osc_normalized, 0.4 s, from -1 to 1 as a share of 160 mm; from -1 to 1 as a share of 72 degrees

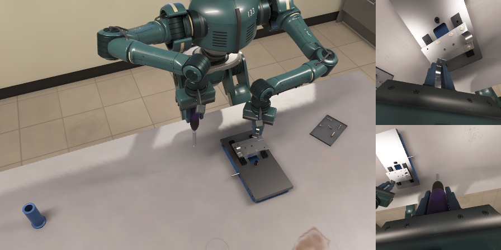R 434 -285 296, -7 0 -100, 1 -100 0, 35. L 427 -23 110, 3 8 -100, -69 -72 -8, 13. Base. Camera 1119 -560 1091, -62 23 -75, 35 94 0

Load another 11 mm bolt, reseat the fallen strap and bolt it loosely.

[0.000, 0.000, 0.000, 0.000, 0.000, 0.000, 1.00, 0.168, 0.079, -0.016, -0.060, -0.004, 0.458, 1.00, 0.000, 0.000, 0.000]
